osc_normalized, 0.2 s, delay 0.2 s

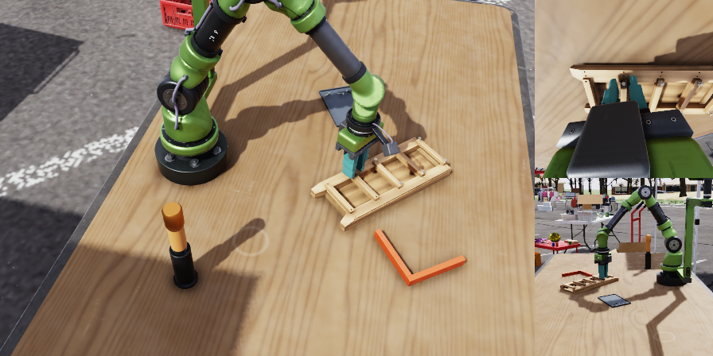R 378 22 50, 0 0 -100, 54 84 0, 22. Camera 374 -795 888, -16 65 -74, 97 24 1

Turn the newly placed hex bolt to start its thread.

[0.000, 0.000, 0.000, 0.000, 0.000, 0.000, 0.66]
